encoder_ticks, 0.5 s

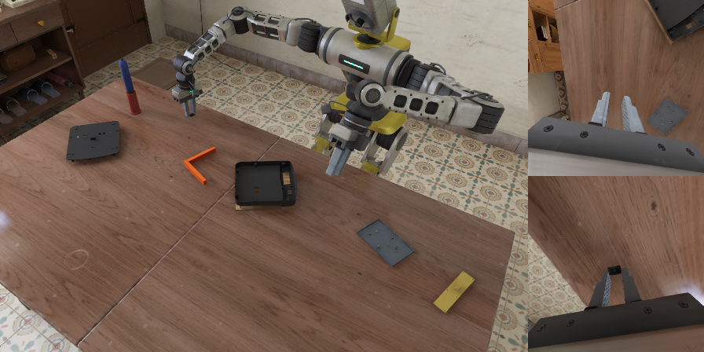R joints 100 78 -121 78 -83 70 90, 402 -538 796, 1 0 -100, 100 -4 1, 21. L joints 113 50 -94 102 -96 82 -41, 530 223 1050, 49 0 -87, -87 6 -49, 23. Torso joints 344. Base. Camera 1199 577 1748, -53 -47 -70, -67 74 1
3188,2934,671,2933,1103,2841,3078,21,3329,2617,979,3206,952,2977,1581,23,344,0,0,2048

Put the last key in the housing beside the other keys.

3225,2890,696,3107,1073,2899,3208,20,3326,2618,977,3209,948,2973,1583,23,346,0,0,2048
